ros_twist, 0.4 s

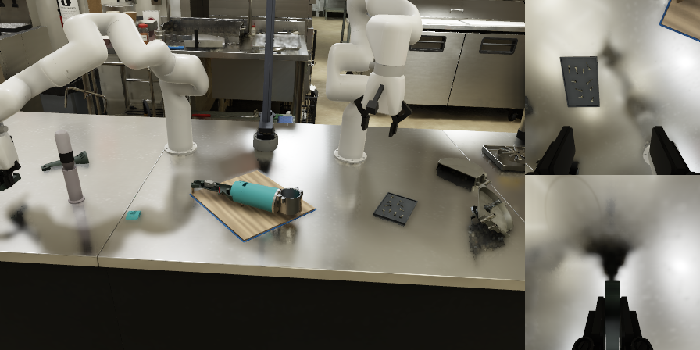R 465 -761 68, 0 0 -100, -6 -100 0, 12. L 400 330 261, 0 0 -100, -50 -87 0, 70. Camera 1468 48 674, -88 -3 -48, -5 100 3

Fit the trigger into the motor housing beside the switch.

right_twist: {linear: {x: 0.004, y: 0.030, z: 0.082}, angular: {x: 0.04, y: 0.02, z: -0.11}}
right_gripper: {position: 0.000}
left_twist: {linear: {x: 0.013, y: -0.055, z: -0.011}, angular: {x: -0.03, y: -0.11, z: -0.23}}
left_gripper: {position: 0.056}
